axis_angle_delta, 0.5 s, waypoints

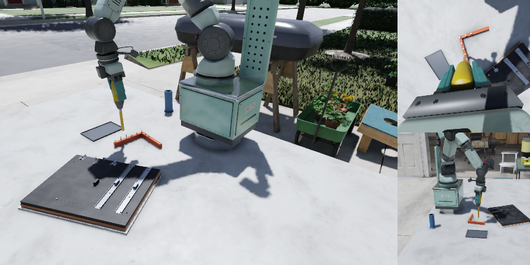R 274 -255 200, -14 4 -99, 23 97 0, 40. Camera 778 489 527, -70 -53 -48, -61 79 3

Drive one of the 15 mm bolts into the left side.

position: -0.8 0.5 -1.4; rotation: 0.23 -0.92 -0.30 0.3; gripper: 3.0
